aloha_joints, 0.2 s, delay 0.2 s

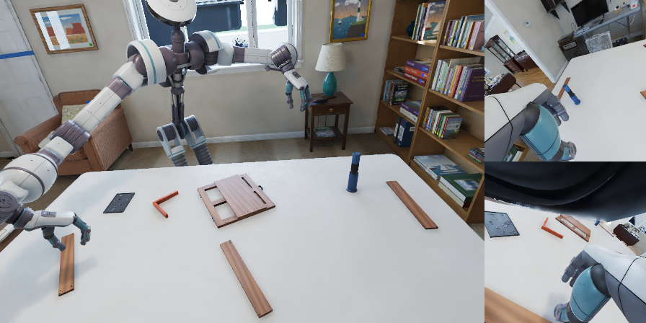R joints 29 61 10 52 91 -102 -108, 469 -804 102, 1 2 -100, 27 96 2, 47, tips 21 25 153, 30 91 154, 6 91 154. L joints 84 62 -63 123 53 -80 57, 660 245 335, 0 0 -100, -100 1 0, 45, tips 21 -25 153, 30 -91 155, 6 -91 154. Torso joints 515. Base. Camera 1423 -792 760, -66 57 -49, 68 72 -9
[1.474, 1.077, -1.102, 2.146, 0.924, -1.401, 0.998, 0.38, 0.021, -0.025, 0.153, 0.030, -0.091, 0.155, 0.006, -0.091, 0.154, 0.508, 1.073, 0.169, 0.906, 1.590, -1.775, -1.888, 0.39, 0.021, 0.025, 0.153, 0.030, 0.091, 0.154, 0.006, 0.091, 0.154, 0.515, 0.000, 0.000, 0.000]

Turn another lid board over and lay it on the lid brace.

[1.474, 1.076, -1.103, 2.145, 0.924, -1.402, 0.997, 0.38, 0.021, -0.025, 0.153, 0.030, -0.091, 0.155, 0.006, -0.091, 0.154, 0.488, 1.071, 0.159, 0.778, 1.559, -1.756, -2.037, 0.39, 0.021, 0.026, 0.153, 0.030, 0.092, 0.154, 0.006, 0.092, 0.154, 0.515, 0.000, 0.000, 0.000]
